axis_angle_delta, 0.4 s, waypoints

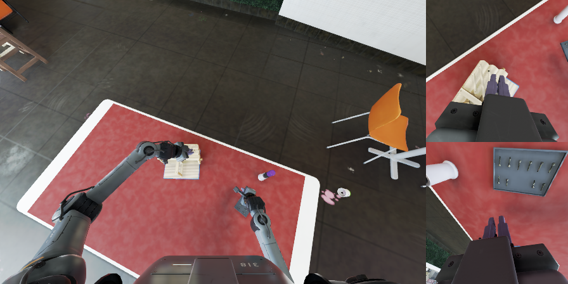R 252 -187 118, 33 6 -94, -87 41 -28, 10. L 466 132 246, 25 -43 -87, -92 -39 -8, 6. Base. Head 0 69. Camera 216 0 1050, 36 0 -93, 0 -100 0

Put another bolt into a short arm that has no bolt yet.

right position: -8.0 -0.9 -4.9; rotation: -0.40 0.84 -0.38 26.0; gripper: 1.0
left position: 0.7 2.1 -3.6; rotation: 0.46 0.66 0.60 10.8; gripper: 0.0
base: 0.0 0.0 0.0
head: 0.1 0.0
